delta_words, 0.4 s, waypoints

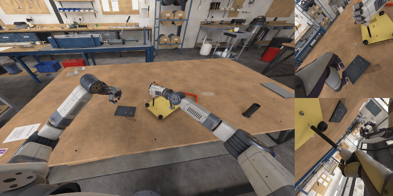R 38 400 583, -14 4 99, -98 12 -15, 0, tips 35 64 103, 20 38 67, 5 37 67, -9 33 63, -22 31 61. L -194 440 457, 0 100 -1, -37 -1 -93, 3, tips 18 -34 106, 18 -60 108, 6 -44 74, -10 -41 66, -21 -40 59. Base. Head 12 42. Camera 583, 0 67 74, 100 0 0

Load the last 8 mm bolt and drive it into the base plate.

R down 4 near 1 tipaway 0t500501499i501508489m499509490r499510489l500509486 L right 0 close 1t501500501i500500500m500501500r500500500l500500499 B500500500 E500500
